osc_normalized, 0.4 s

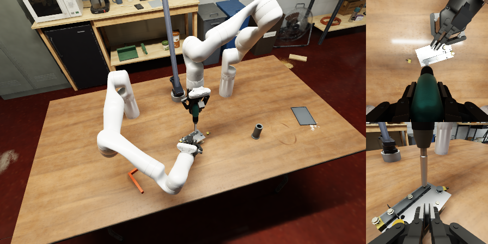R 444 -26 73, -78 47 -41, 52 85 0, 6. L 377 7 252, 1 0 -100, 0 -100 0, 35. Camera 1001 -186 923, -64 13 -76, 26 96 -5

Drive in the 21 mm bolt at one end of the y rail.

[0.000, 0.000, 0.000, 0.000, 0.000, 0.000, 0.81, 0.000, 0.000, 0.000, 0.000, 0.000, 0.000, 0.40]
